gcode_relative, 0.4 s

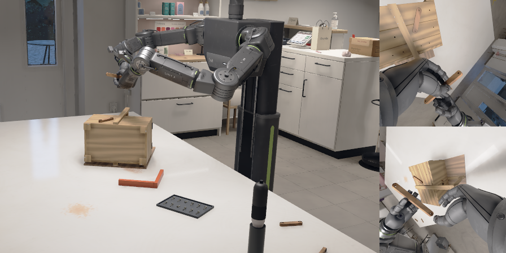R 513 -41 287, 0 100 0, 26 0 -97, 29, tips 12 19 104, 19 60 105, 5 60 105, -8 34 56, -18 33 50. L 585 11 305, 0 -100 0, -26 0 97, 8, tips 13 -28 105, 20 -49 105, 6 -49 105, -9 -36 47, -18 -35 43. Base. Camera 1251 1795 622, -47 -84 -26, -88 48 4

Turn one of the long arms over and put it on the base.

T1 G91 G1 X2.1 Y-2.2 Z-1.6 A0.2 B0.1 C0.0 S28.9
T2 G91 G1 X2.1 Y-2.3 Z-1.2 A0.0 B0.0 C0.0 S0.0
M100 (base) -7.7 11.1 0.1
